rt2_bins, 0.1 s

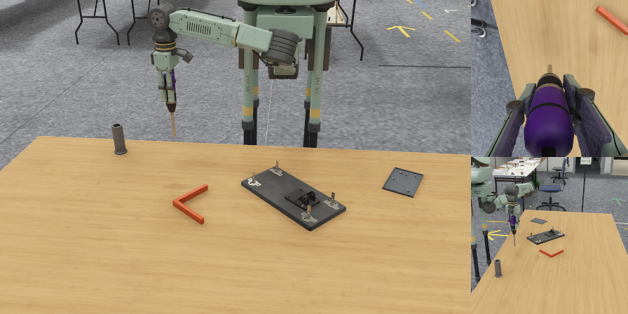R 509 -363 259, -1 0 -100, 99 -13 -1, 36. Base. Camera 1823 -4 788, -86 -10 -50, -11 99 -1

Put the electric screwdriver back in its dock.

0 123 110 130 129 129 128 213 128 128 128
